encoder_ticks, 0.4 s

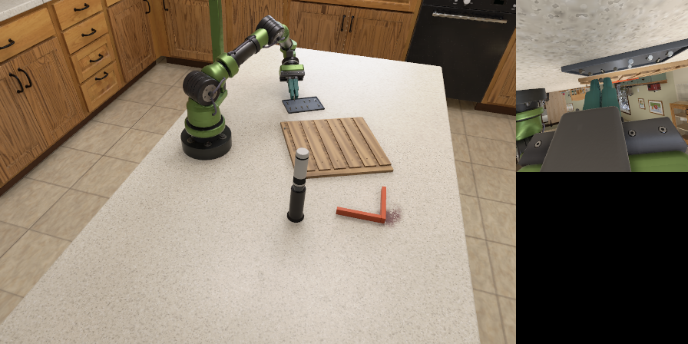R joints -59 67 29 66 -106 140 -73, 220 360 39, 33 -77 -55, 92 39 0, 6. Camera 465 -930 772, -22 72 -66, 95 30 1
1375,2808,2375,2795,843,3644,1219,6

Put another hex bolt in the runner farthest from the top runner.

1603,2714,2520,2937,901,3514,1344,0
